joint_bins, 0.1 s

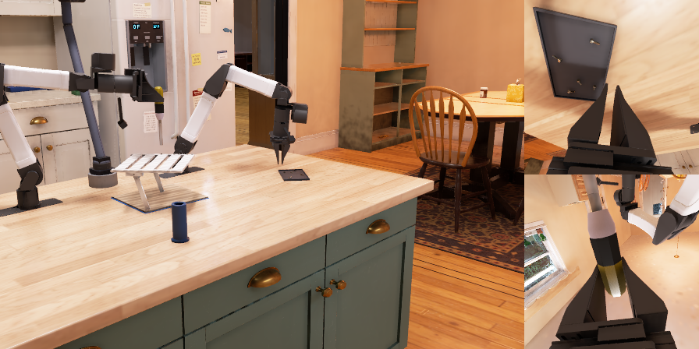R joints 64 -19 117 -3 91 0, 248 81 318, 45 89 -8, -89 45 0, 27. L joints -36 29 81 75 97 104, 387 512 61, -14 5 -99, -64 -77 5, 12. Camera 1772 -1031 548, -67 70 -25, 72 69 0

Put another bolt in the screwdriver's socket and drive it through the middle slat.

128 128 128 128 128 128 59 123 136 122 124 131 132 39
